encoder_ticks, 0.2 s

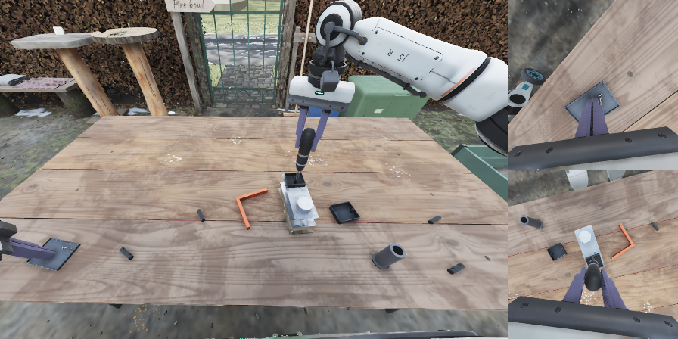R joints 96 30 -80 79 -87 104 -105, 529 -169 275, 0 0 -100, 42 91 0, 33. L joints 70 86 -100 71 -73 58 118, 362 622 17, 10 -9 -99, 65 76 0, 2. Torso joints 365. Base. Head -3 46. Camera 150 -4 575, 69 -4 -72, -5 -100 0
3137,2387,1141,2945,1053,3231,849,33,2847,3026,912,2857,1218,2702,3395,2,365,0,0,2048,2015,2572

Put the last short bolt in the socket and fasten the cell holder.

3135,2390,1141,2948,1053,3228,849,23,2847,3027,912,2858,1218,2702,3395,3,365,0,0,2048,2016,2573
